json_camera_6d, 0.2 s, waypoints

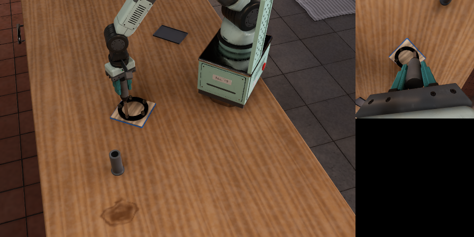R -200 -112 1418, -1 66 75, -80 45 -40, 34. Camera 1928, 0 -66 -75
{"arm": {"position": [-0.200, -0.112, 1.418], "rotation": [0.600, 0.602, -0.527, -0.800, 0.447, -0.400], "gripper": 0.034}}

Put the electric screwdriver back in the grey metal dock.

{"arm": {"position": [-0.200, -0.114, 1.415], "rotation": [0.599, 0.603, -0.527, -0.801, 0.446, -0.400], "gripper": 0.000}}
